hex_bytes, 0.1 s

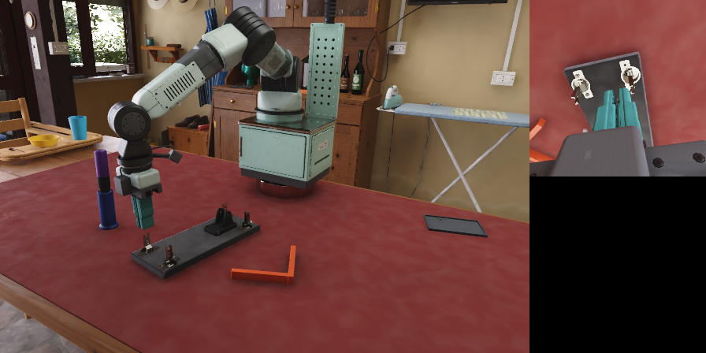R -253 378 772, 6 100 2, -73 3 68, 6. Camera 1240, 1 33 94, 100 -2 0

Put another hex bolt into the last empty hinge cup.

84282B85A7F380B84BFFF
